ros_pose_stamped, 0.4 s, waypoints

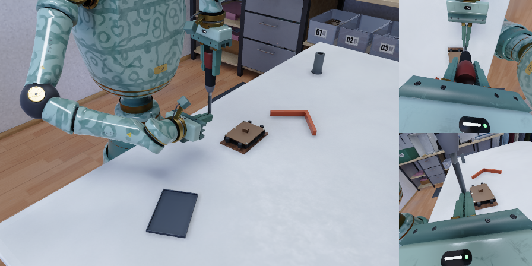R 415 -66 877, 0 98 -19, 100 0 0, 1. L 415 -55 1028, 0 0 -100, -99 17 0, 34. Base. Camera 1022 -780 1446, -55 62 -55, 75 67 0
right_pose: {position: {x: 0.4146, y: -0.0664, z: 0.8769}, orientation: {x: -0.544, y: -0.545, z: -0.450, w: 0.452}}
right_gripper: {position: 0.0012}
left_pose: {position: {x: 0.4149, y: -0.0554, z: 1.0284}, orientation: {x: 0.644, y: -0.765, z: 0.000, w: 0.001}}
left_gripper: {position: 0.0342}
base: {forward: 0.0000, left: 0.0000, turn_left: 0.000}

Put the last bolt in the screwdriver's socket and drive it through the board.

right_pose: {position: {x: 0.4143, y: -0.0671, z: 0.8764}, orientation: {x: -0.544, y: -0.546, z: -0.449, w: 0.452}}
right_gripper: {position: 0.0162}
left_pose: {position: {x: 0.4150, y: -0.0555, z: 1.0295}, orientation: {x: 0.644, y: -0.765, z: 0.002, w: 0.000}}
left_gripper: {position: 0.0245}
base: {forward: 0.0000, left: -0.0001, turn_left: 0.000}
